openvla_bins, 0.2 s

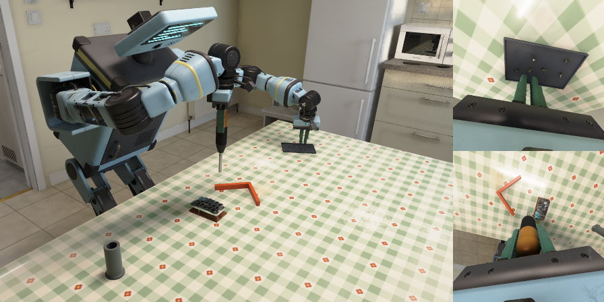R -15 -76 1114, -4 91 41, -11 41 -91, 34. L 348 -49 1660, 0 78 63, -99 -7 8, 9. Base. Camera 1429, 3 -91 -41

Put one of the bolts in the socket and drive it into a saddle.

128 128 128 128 128 128 0 128 131 130 128 128 128 22 128 128 128
